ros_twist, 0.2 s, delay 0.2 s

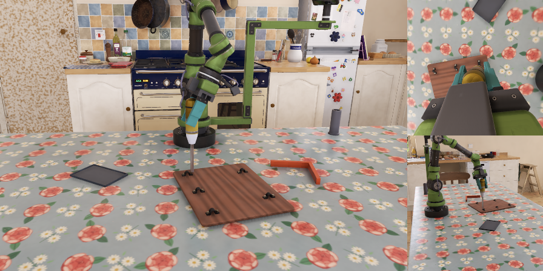R 338 -37 183, 14 -43 -89, -97 -22 -4, 41. Camera 1259 -83 433, -95 9 -31, 9 100 1

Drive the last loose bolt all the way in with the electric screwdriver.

twist: {linear: {x: 0.002, y: 0.001, z: 0.015}, angular: {x: 0.00, y: 0.00, z: 0.00}}
gripper: {position: 0.001}
